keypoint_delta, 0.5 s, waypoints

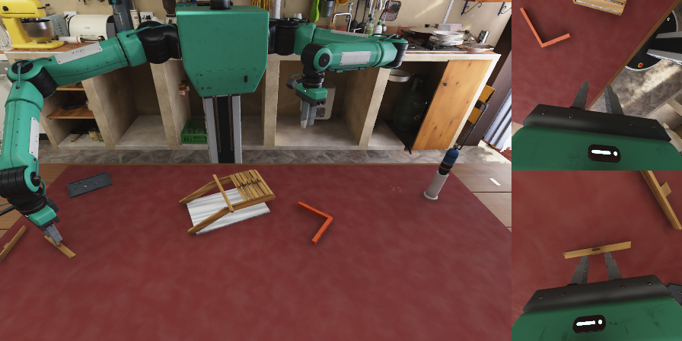R -608 651 538, 0 100 0, -85 0 53, 32. L 184 421 868, -1 100 0, -42 0 91, 32. Base. Camera 700, 0 60 80, 100 -1 0

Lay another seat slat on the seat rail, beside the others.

R500518498500500501500500501 L500500500500500500500500500 B500500500
